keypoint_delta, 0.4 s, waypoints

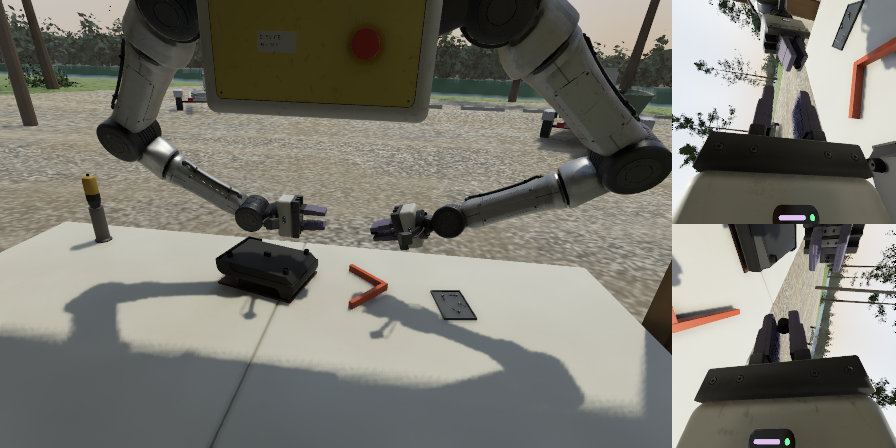R 116 364 800, -87 34 36, -35 -93 4, 15. L -25 342 815, 99 0 -13, 0 100 0, 26. Base. Camera 1287, 1 40 92, 100 -3 0

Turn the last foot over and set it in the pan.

R437517530460417456482441453 L508500499 B500500500
